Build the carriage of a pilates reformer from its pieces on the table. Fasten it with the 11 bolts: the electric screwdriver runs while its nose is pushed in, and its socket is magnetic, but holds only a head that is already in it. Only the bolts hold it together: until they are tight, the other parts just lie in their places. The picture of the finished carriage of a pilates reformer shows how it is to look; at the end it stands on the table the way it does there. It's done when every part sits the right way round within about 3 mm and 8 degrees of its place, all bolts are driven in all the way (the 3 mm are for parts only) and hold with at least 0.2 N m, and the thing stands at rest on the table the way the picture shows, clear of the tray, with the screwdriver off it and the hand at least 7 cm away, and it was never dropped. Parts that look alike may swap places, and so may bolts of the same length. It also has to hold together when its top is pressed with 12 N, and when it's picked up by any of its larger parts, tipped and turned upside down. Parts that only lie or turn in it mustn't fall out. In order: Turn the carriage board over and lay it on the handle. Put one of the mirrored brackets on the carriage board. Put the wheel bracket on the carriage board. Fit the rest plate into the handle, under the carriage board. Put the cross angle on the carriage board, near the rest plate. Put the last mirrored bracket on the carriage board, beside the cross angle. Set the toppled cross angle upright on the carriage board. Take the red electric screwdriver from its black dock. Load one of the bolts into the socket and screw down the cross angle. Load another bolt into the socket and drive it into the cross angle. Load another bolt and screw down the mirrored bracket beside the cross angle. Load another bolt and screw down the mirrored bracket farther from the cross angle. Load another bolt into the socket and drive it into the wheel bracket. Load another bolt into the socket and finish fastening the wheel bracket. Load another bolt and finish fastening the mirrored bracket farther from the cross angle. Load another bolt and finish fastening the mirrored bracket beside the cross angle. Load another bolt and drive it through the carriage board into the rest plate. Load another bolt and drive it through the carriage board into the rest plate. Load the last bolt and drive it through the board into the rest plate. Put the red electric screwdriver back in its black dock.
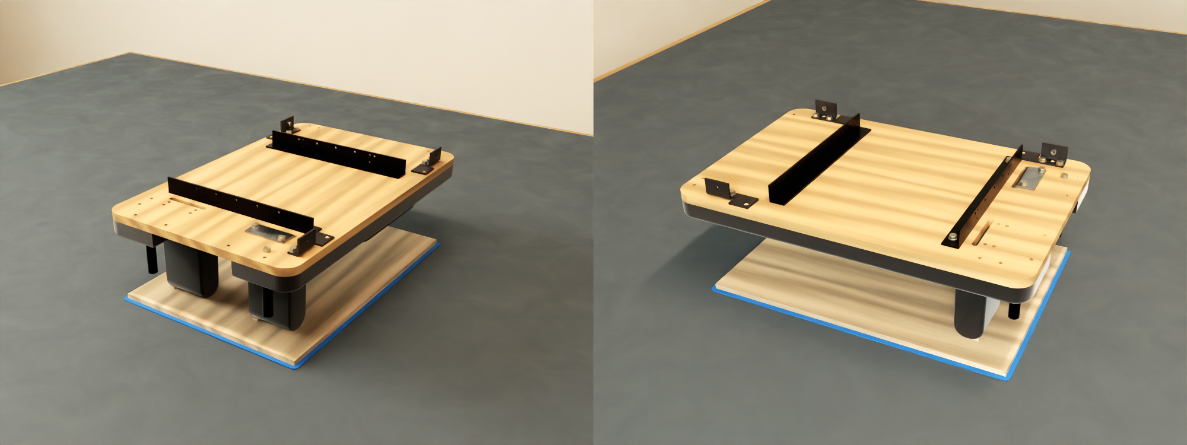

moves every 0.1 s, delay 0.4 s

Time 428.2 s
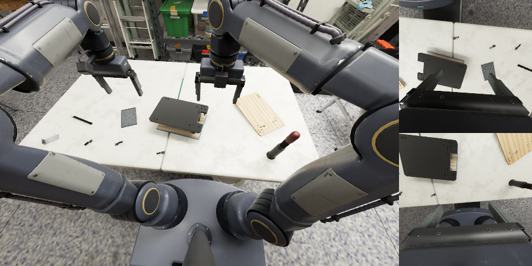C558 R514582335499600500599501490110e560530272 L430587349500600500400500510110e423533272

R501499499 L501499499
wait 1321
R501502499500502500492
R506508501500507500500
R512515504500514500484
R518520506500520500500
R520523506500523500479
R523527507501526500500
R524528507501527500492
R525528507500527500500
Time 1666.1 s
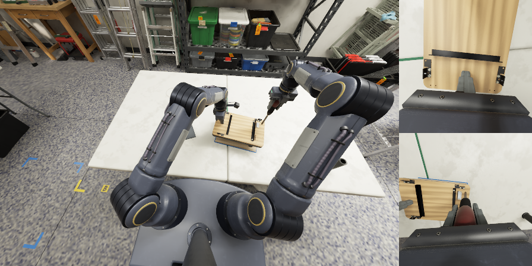C558 R599639375500600501599500490035e581554303 L535674377520598494473500404000e490574323

hold
R498498499
hold
hold
hold
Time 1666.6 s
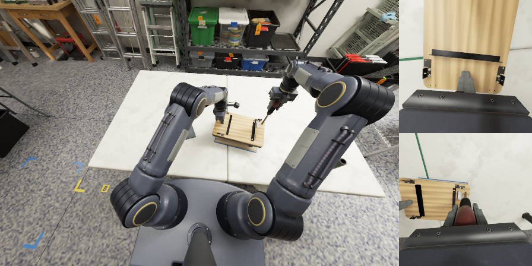C558 R599639375500600501599500490035e581554303 L535674377520598494473500404000e490574323

hold
hold
hold
R499499499
R499498499500500501500
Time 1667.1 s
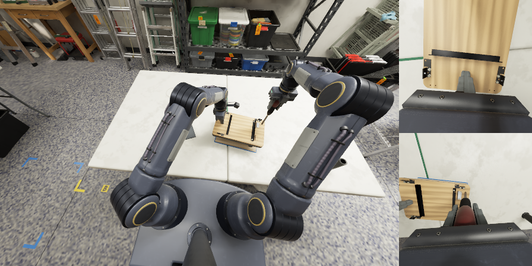C558 R599639375500600501599500490035e581554303 L535674377520598494473500404000e490574323

hold
hold
hold
hold
hold
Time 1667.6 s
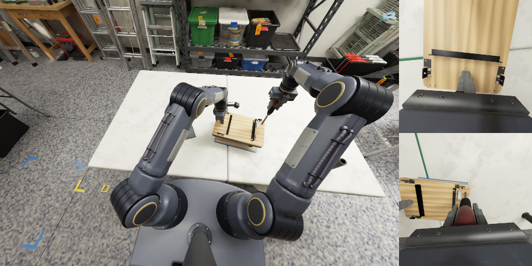C558 R599639375500600501599500490035e581554303 L535674377520598494473500404000e490574323

R498499499
hold
R498498499
hold
hold
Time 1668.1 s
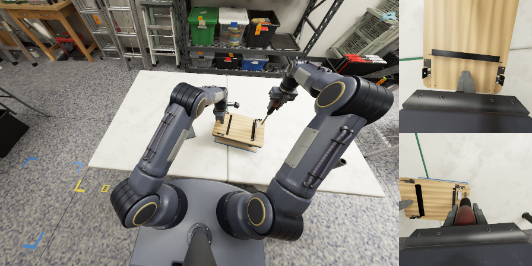C558 R599639375500600501599500490035e581554303 L535674377520598494473500404000e490574323

hold
hold
hold
hold
hold
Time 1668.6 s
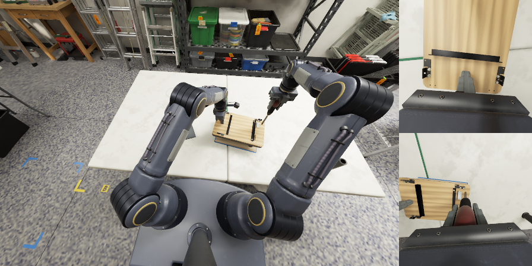C558 R599639375500600501599500490035e581554303 L535674377520598494473500404000e490574323

R499499499
hold
R498498499
hold
hold
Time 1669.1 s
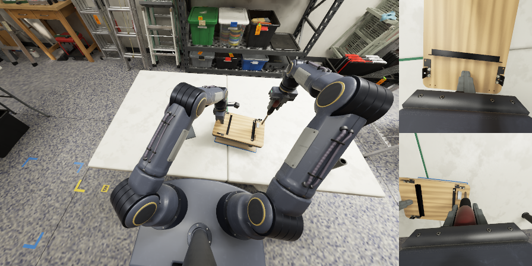C558 R599639375500600500599500490035e581554303 L535674377520598494473500404000e490574323

hold
hold
hold
hold
R499499499
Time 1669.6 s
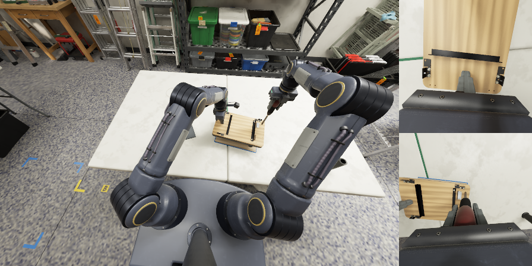C558 R599639375500600500599500490035e581554303 L535674377520598494473500404000e490574323

hold
R498498499
hold
hold
hold
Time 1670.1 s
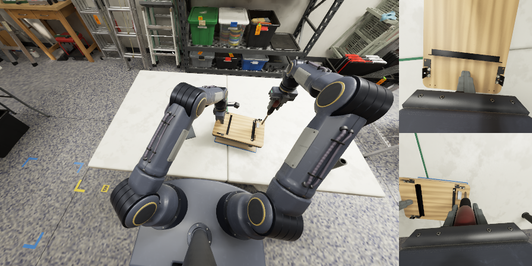C558 R599639375500600500599500490035e581554303 L535674377520598494473500404000e490574323

hold
hold
L499499499
R499499499 L500496499
L500493499
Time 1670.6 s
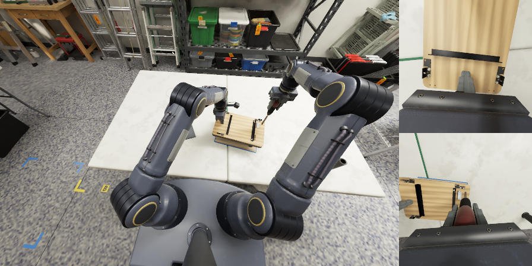C558 R599639375500600500599500490035e581554303 L535674377520598494473500404000e490574323

R498498499 L499491499
L499493499
L499495499
hold
hold
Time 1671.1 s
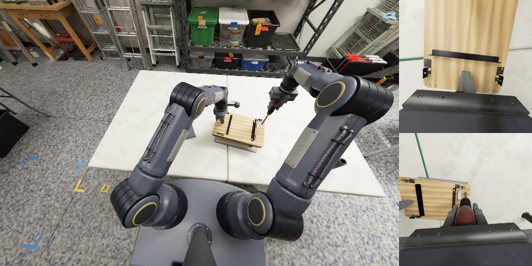C558 R599639375500600500599500490035e581554303 L536673376520598494473500404000e490573323

hold
hold
hold
hold
hold
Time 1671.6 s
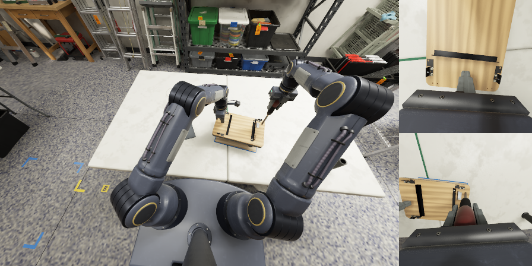C558 R599639375500600501599500490034e581554303 L536671376520598494473500404000e489572323

R498498499500500501500
R499498499
R499499498500500500500
R498498499
hold
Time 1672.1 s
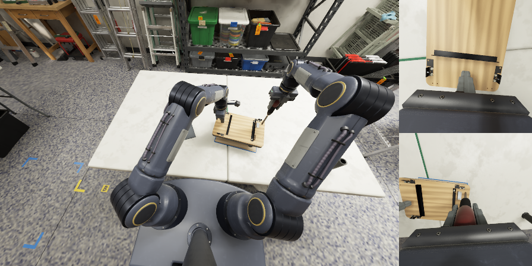C558 R599639375500600501599500490034e581553303 L536671376520598494473500404000e489572323

R499499499
hold
R499498498
hold
hold
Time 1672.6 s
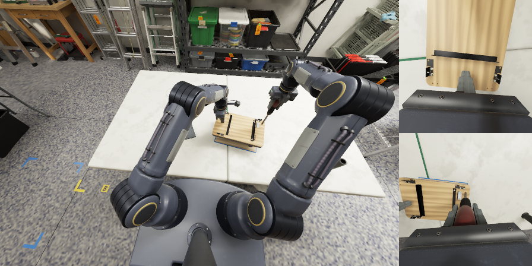C558 R599639375500600501599500490034e581553302 L536671376520598494473500404000e489572323

hold
R498498499
hold
hold
hold
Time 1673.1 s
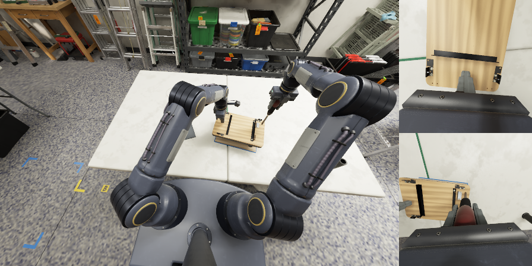C558 R599639375500600501599501490033e581553302 L536671376520598494473500404000e489572323

hold
hold
hold
R499498499
hold
